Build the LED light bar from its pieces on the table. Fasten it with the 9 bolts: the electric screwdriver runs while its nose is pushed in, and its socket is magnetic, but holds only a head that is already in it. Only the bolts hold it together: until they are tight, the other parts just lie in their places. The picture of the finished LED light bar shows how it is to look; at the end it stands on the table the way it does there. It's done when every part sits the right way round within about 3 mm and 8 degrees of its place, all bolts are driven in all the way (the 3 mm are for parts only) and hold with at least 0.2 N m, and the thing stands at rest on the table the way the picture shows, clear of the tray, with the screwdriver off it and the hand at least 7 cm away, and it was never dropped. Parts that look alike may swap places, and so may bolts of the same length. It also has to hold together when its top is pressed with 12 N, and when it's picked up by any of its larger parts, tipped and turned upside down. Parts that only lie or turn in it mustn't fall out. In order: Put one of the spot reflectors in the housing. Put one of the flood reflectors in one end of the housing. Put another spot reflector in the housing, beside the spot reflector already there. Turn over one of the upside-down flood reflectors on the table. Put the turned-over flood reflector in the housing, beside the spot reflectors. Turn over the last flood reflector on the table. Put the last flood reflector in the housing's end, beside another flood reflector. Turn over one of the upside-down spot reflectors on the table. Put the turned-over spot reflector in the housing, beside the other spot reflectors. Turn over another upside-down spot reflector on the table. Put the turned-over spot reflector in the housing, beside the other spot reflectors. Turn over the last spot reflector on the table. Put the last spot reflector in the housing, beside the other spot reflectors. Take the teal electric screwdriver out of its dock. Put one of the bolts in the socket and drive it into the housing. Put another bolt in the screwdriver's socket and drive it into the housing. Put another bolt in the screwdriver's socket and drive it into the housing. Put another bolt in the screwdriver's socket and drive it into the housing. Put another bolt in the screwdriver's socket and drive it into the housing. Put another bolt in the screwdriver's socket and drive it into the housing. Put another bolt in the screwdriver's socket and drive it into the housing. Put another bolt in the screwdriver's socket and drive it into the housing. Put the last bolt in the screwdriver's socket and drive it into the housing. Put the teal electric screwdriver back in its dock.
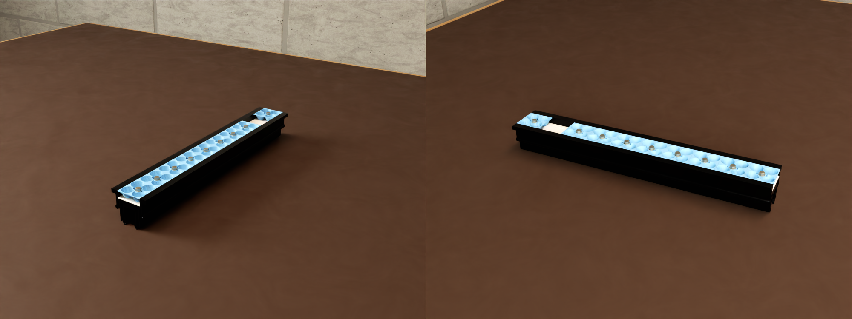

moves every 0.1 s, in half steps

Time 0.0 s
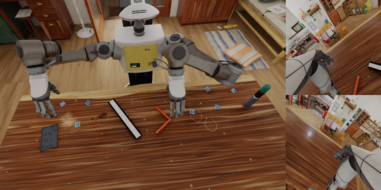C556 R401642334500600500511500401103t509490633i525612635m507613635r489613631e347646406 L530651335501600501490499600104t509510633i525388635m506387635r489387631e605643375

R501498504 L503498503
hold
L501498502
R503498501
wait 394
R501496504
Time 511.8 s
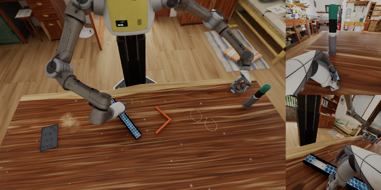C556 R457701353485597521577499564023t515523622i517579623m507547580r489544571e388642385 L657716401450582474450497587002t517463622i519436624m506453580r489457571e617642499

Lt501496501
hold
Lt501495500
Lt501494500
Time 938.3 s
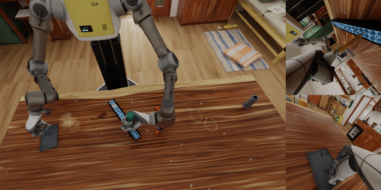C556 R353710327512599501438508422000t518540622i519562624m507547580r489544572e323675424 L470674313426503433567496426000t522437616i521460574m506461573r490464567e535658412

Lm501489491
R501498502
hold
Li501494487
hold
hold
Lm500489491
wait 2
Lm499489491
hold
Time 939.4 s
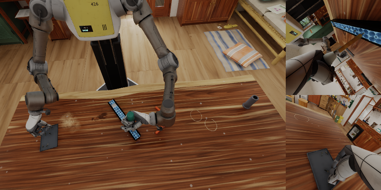C556 R353710327512599501438508422000t518540622i519562624m507547580r489544572e323675424 L471674313426503433567496426000t522437616i522460574m506461573r490464567e535658413

hold
hold
Li500493487
hold
hold
hold
hold
hold
hold
hold
hold
hold
Lm500489491
hold
hold
hold
hold
hold
hold
Lm501489491
hold
hold
hold
hold
hold
Lm500489491
hold
hold
Lm499489491
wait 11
Lm500489491
hold
hold
L499500503
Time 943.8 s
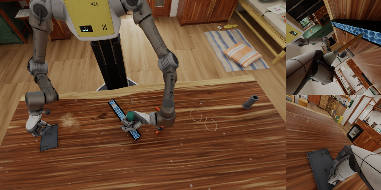C556 R353710327512599501438508422000t518540622i519562624m507547580r489544572e323675424 L471674313426503433567496426000t522437616i521460574m506461573r490464567e535658413

L499502503
L498504501
L498502501
L497500503m501489491
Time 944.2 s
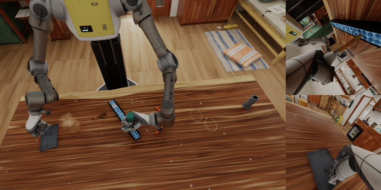C556 R353710327512599501438508422000t518540622i519562624m507547580r489544572e323675424 L470675313426503433567496426000t522437616i521460574m506461573r490464567e535658412

hold
L497500505i501493487
L497500505
hold
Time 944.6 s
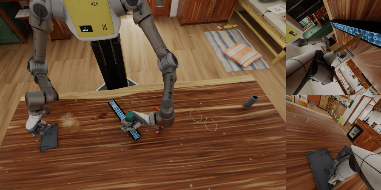C556 R353710327512599501438508422000t518540622i519562624m507547580r489544572e323675424 L470675313426504433566495425000t522437616i522460574m506461573r490464567e535658413

hold
Lm500489491r500491492
L502498499
L501498497
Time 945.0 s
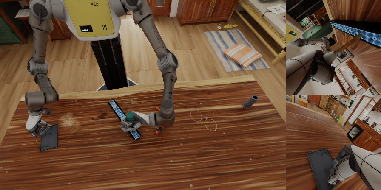C556 R353710327512599501438508422000t518540622i519562624m507547580r489544572e323675424 L470676313426504433566495425000t522437616i522460574m506461573r490464567e535658412

L503498495
L503498495m499489491
L503498497
hold
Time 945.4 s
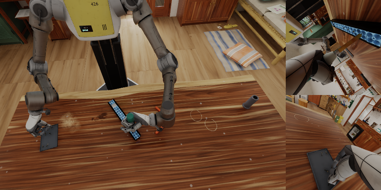C556 R353710327512599501438508422000t518540622i519562624m507547580r489544572e323675424 L470676312426504433567497426000t522437616i522460573m506461573r490464566e534658412

L501496502r499491493
L499498504
L497498505e501496496
L497502505
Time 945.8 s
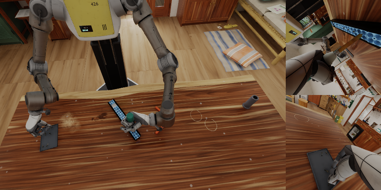C556 R353710327512599501438508422000t518540622i519562624m507547580r489544572e323675424 L470676313426504433567496426000t522437616i522460574m506461573r490464567e535658412

L499504503i500493487
L501506502
L500506500
hold
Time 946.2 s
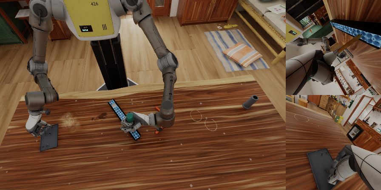C556 R353710327512599501438508422000t518540622i519562624m507547580r489544572e323675424 L470676313426505433567496426000t522437616i521460574m506461573r490464567e535658412

L501504502
Lr499492492
hold
hold
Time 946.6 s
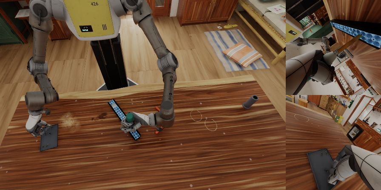C556 R353710327512599501438508422000t518540622i519562624m507547580r489544572e323675424 L470677313426505433567496426000t522437616i521460573m506461573r490464567e535658412

L501504502
Lm500490491
L501504502
hold
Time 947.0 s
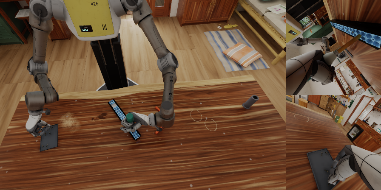C556 R353710327512599501438508422000t518540622i519562624m507547580r489544572e323675424 L470677313426505433567496426000t522437616i521460573m506461573r490464567e535658412

L503504503
hold
L501506502
hold
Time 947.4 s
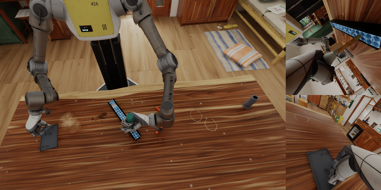C556 R353710327512599501438508422000t518540622i519562624m507547580r489544572e323675424 L470677313426505433567496426000t522437616i521460573m506461573r490464566e534658412

hold
Lm501489491
hold
L501504504
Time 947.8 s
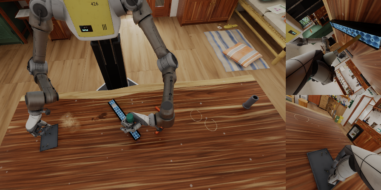C556 R353710327512599501438508422000t518540622i519562624m507547580r489544572e323675424 L470677313426505433567496426000t522437616i521460573m506461573r490464566e534658412

hold
Lr499491493
L501504502
hold
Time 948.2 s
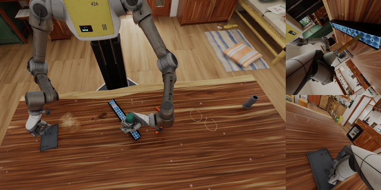C556 R353710327512599501438508422000t518540622i519562624m507547580r489544572e323675424 L470677313426505433567496426000t522437616i521460574m506461573r490464567e534658412

L501504502m500490491
L501506502
hold
hold
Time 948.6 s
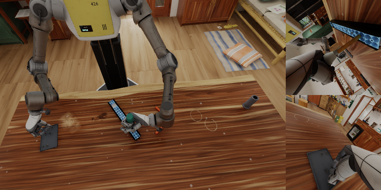C556 R353710327512599501438508422000t518540622i519562624m507547580r489544572e323675424 L470678313426505433567496426000t522437616i521460573m506461573r490464567e534658412

Lm499490491
hold
hold
hold
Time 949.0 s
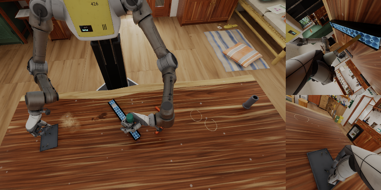C556 R353710327512599501438508422000t518540622i519562624m507547580r489544572e323675424 L470678313426505433567496426000t522437616i521460574m505461573r490464567e534658412

hold
hold
hold
hold
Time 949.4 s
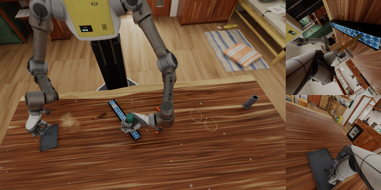C556 R353710327512599501438508422000t518540622i519562624m507547580r489544572e323675424 L470678313426505433567497426000t522437616i521460573m505461573r490464566e534658412

Lm500489491
hold
hold
hold
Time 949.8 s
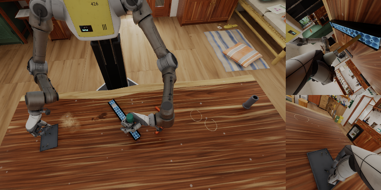C556 R353710327512599501438508422000t518540622i519562624m507547580r489544572e323675424 L470678313426505433567496426000t522437616i521460573m506461573r490464567e534658412

Lm501489491
hold
hold
hold
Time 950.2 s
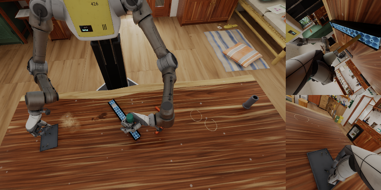C556 R353710327512599501438508422000t518540622i519562624m507547580r489544572e323675424 L470678313426505433567496426000t522437616i521460573m506461573r490464567e534658412

Lr500491492
hold
hold
Lm500489491
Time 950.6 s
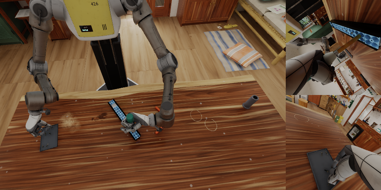C556 R353710327512599501438508422000t518540622i519562624m507547580r489544572e323675424 L470678313426505433567496426000t522437616i521460573m506461573r490464567e534658412

hold
hold
hold
hold
Li501494487m499489491r499491492
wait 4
L501500504m500489491
L502494506
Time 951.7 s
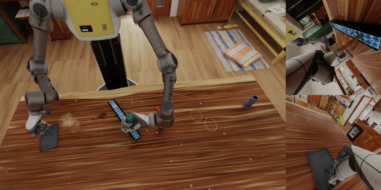C556 R353710327512599501438508422000t518540622i519562624m507547580r489544572e323675424 L470677313426505433567496426000t522437616i522460573m506461573r490464566e534658412

L502492506
L501494504
L505494496504500505500
L512496486514500512500
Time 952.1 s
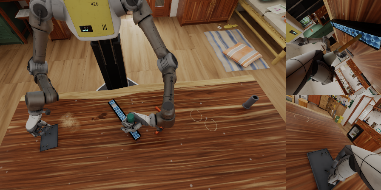C556 R353710327512599501438508422000t518540622i519562624m507547580r489544572e323675424 L471677312426504433567500426000t522437616i522460573m506461573r490464566e534658412

L518500477522502516500i500493488
L519502473524502517500
L519504473524500517500
L519506473524498517500
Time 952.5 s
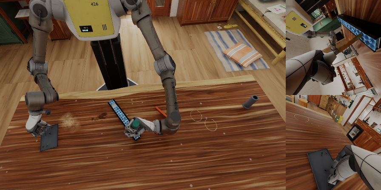C556 R353710327512599501438508422000t518540622i519562624m507547580r489544572e323675424 L475678307425505434565522427000t522437616i521460573m506461573r490464567e529655404

L519508475524500516500
L518510477524500516500
L510506486516500512500
L501500496508500504500
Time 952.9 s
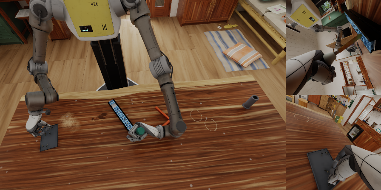C556 R353711327512599501438508422000t518540622i519562624m507547580r489544572e323675424 L478680302424506435562539431000t522437616i521460573m506461573r490464567e522647393

L499492503501500497500
L498486507496500495500
L495478516489500491500
L489472531481500485500m501489491r499491493
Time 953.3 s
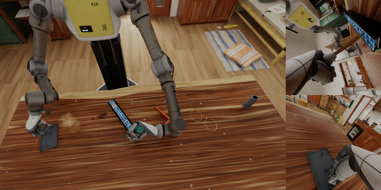C556 R353710327512599501438508422000t518540622i519562624m507547580r489544572e323675424 L477678304424506435563532429000t522437616i521460573m506461573r490464566e524649396

L485470540474498479500e536548566
L485474545472498477500
L485480545470500478500
L484486541472502479500
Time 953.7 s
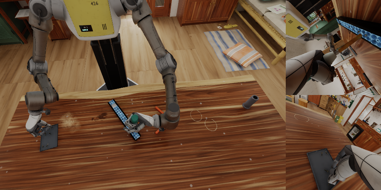C556 R353710327512599501438508422000t518540622i519562624m507547580r489544572e323674424 L474673312426504433567506426000t522437616i521460573m506461573r490464567e532658410

L487490531480502483500
L491494519488500489500m500489491
L495496510494500495500
hold
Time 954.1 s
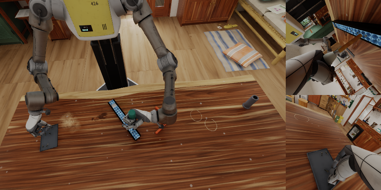C556 R353710327512599501438508422000t518540622i519562624m507547580r489544572e323674424 L472673315426503433567496426000t522437616i521460573m506461573r490464567e534660415

hold
Lm499489491
hold
Lr499492492
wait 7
Lm500490491
hold
hold
hold
hold
hold
hold
Lm501489491
hold
hold
hold
hold
hold
Li501494487
Lm500490491
hold
hold
Lm499489491
hold
hold
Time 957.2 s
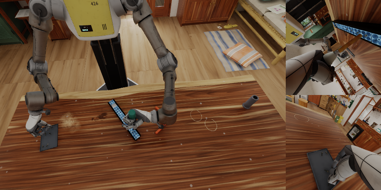C556 R353710327512599501438508422000t518540622i519562624m507547580r489544572e323674424 L472673315426503433567496426000t522437616i521460573m506461573r490464566e534660415

hold
hold
hold
Li500493488
hold
hold
hold
hold
Lm500489491
Lr500491493
hold
hold
hold
hold
hold
hold
hold
Lr499492493
hold
hold
Lm501489491
hold
hold
hold
hold
hold
Lm500489491
hold
hold
Lm499489491r499492492
Li501493488
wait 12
Lm500490491
hold
hold
hold
hold
Lr499491493
hold
hold
hold
Li500493488
Lm501489491
hold
hold
hold
hold
hold
Lm500490491
hold
Lr500492492
hold
Lm499489491
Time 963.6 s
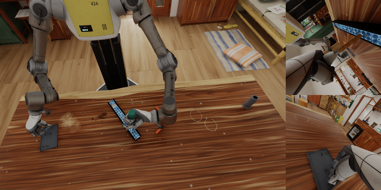C556 R353710327512599501438508422000t518540622i519562624m507547580r489544572e323674424 L472673315426503433567496426000t522437616i521460573m506461573r490464566e534660415

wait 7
Lr499491493
hold
hold
Lm500490491
hold
hold
hold
Li501493488
Lr499492492
hold
hold
hold
Lm501489491
hold
hold
hold
hold
hold
Lm499490491
hold
R503502501
R506510498
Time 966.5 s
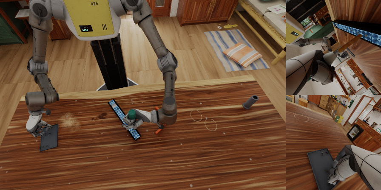C556 R353711327512599501438508422000t518540622i519562624m507547580r489544572e323675424 L472673315426503433567496426000t522437616i522460573m506461573r490464566e534660415

R511518496500498500500
R515524495
R513522496
R508518498
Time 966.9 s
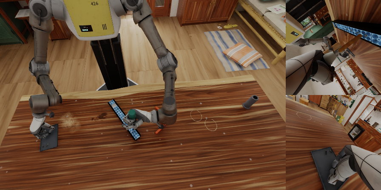C556 R356716325512599501439508422000t518540622i519562624m507547580r489544572e326676424 L472673315426503433567496426000t522437616i522460573m506461573r490464566e534660415

R502512499
R501506502498500501500 Li500493488r499491493
hold
hold
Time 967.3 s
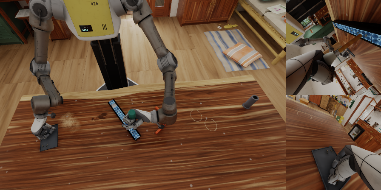C556 R356717325511599500439507421000t518540622i519562624m507547580r489544572e327676424 L472673315426503433567496426000t522437616i521460573m506461573r490464567e534660415

R499498503
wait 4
Lm501489491
R501500502
hold
hold
R499500503t500502500i500498500
Rt501504500i501496500
Lr500492492
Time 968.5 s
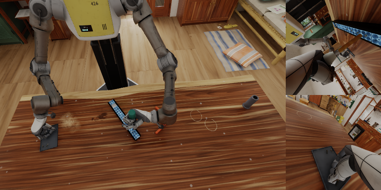C556 R356718325511599500439507421000t518541622i519560623m507547580r489544572e327676424 L472673315426503433567496426000t522437616i521460573m506461573r490464567e534660415

Rt500505500i500496500 Lm500489491
R500500500t500501500i499500500
Rt500504499i500497499m500500498r500500498
R501500502m500500496r500500497 Lm499489491
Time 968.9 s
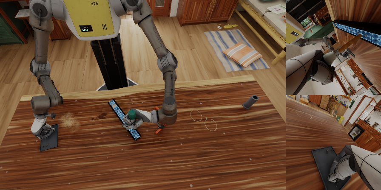C556 R356718325511599500439507421000t519544622i520557623m507547579r489544571e327676424 L472673315426503433567496426000t522437616i521460573m506461573r490464566e534660415

Rr500500497
Rt500503499m500500497r500500497
Rt500503499m500500497r500500497
Rt500503499m500500497r500500497
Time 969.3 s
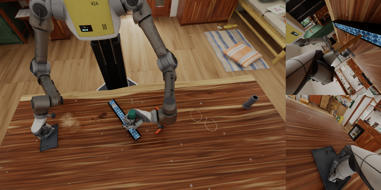C556 R356718325511599500439507421000t519545622i520557623m507547575r489544567e327676424 L472673315426503433567496426000t522437616i521460573m506461573r490464566e534660415

Rt500503499m500500497r500501497 Li501493488
Rt500503499 Lr499492493
Rt500503499m500501498r500501498
Rt500503499
Rt500503499e581546518
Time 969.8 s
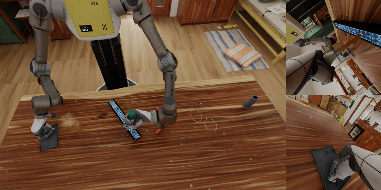C556 R356718325511599500439507421000t519545622i520557623m507548572r489545564e327676424 L472673315426503433567496426000t522437616i522460573m506461573r490464566e534660415

Rt500503499 Le505496494
Ri500497499
R499498503t500503499
R499492503t500503499
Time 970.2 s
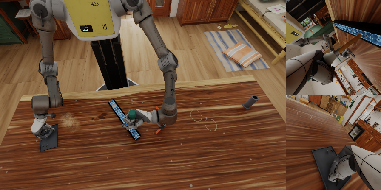C556 R356718325511599500439507421000t519545622i520557623m507548571r489545563e337682427 L473673315426503433567496426000t522437616i522460573m506461573r490464567e535660415

R499486503t500503499
R500484500 Lm500489491
R500488500
hold
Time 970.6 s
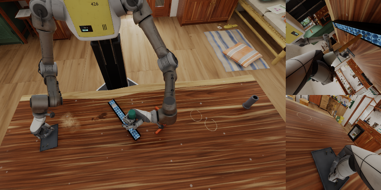C556 R356716325511599500439507421000t519545622i520557623m507548571r489545563e336682426 L472673315426503433567496426000t522437616i522460573m506461573r490464567e535660415

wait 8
Li500493488m501490491
hold
hold
hold
hold
hold
Lm500489491
Rt500503499
Rt500503498
Rt500503498 Lm499490491
Rt500503498
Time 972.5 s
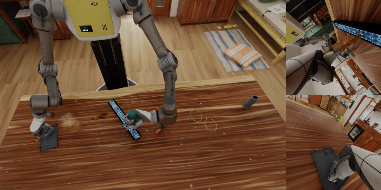C556 R356715325511599500439507421000t519544622i520556623m507548571r489545563e336682426 L472673315426503433567496426000t522437616i521460573m506461573r490464567e535660415

Rt500503499
Rt500504499
Rt500504499
Rt500503499
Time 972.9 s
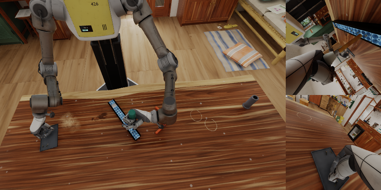C556 R356715325511599500439507421000t519545622i520557623m507548571r489545563e336682426 L472673315426503433567496426000t522437616i521460573m506461573r490464567e535660415

Rt500503498i501497498
Rt500503498
Rt500503498
Rt500503499i500497499
